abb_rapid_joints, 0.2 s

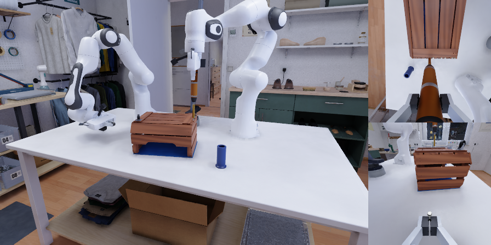R joints -31 29 7 137 56 84 14, 421 -334 93, -11 98 -19, 99 11 0, 2. L joints 40 -30 -9 142 -4 66 -43, 399 159 373, 1 -2 -100, -97 -23 -1, 31. Camera 1372 523 468, -88 -38 -29, -39 92 -1
T_ROB_R: MoveAbsJ [-31.5,29.3,7.3,137.2,55.9,83.7,13.7], vmax, fine, tool0;
T_ROB_R: g_MoveTo 2.0;
T_ROB_L: MoveAbsJ [40.3,-30.1,-8.8,142.4,-3.8,66.1,-42.5], vmax, fine, tool0;
T_ROB_L: g_MoveTo 30.8;

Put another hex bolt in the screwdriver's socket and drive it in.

T_ROB_R: MoveAbsJ [-29.1,31.0,10.6,137.2,58.4,84.3,13.3], vmax, fine, tool0;
T_ROB_R: g_MoveTo 3.3;
T_ROB_L: MoveAbsJ [40.3,-30.2,-8.8,142.7,-3.9,65.7,-42.5], vmax, fine, tool0;
T_ROB_L: g_MoveTo 0.0;
